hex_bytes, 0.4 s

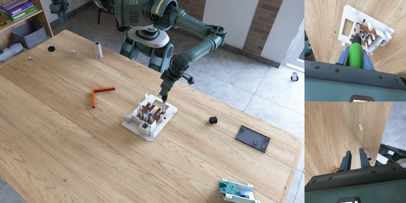R -521 761 1311, 1 100 0, 34 0 94, 24. L 56 843 823, -31 94 14, -43 0 -90, 35. Base. Camera 1027, 0 75 66, 100 0 0

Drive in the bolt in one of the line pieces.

800800800800800800C798067FF813800800800FFF800800800
